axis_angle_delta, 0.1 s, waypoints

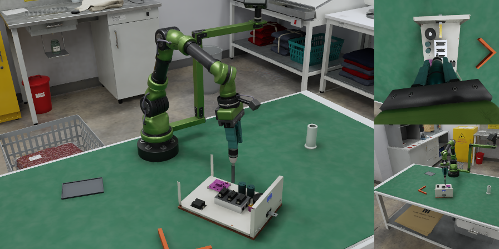R 455 77 243, 14 8 -99, 58 -81 2, 32. Camera 1417 -569 905, -79 40 -46, 47 88 -4

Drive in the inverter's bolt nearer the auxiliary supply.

position: 0.0 0.0 0.1; rotation: 0.72 0.03 0.70 0.4; gripper: 0.0
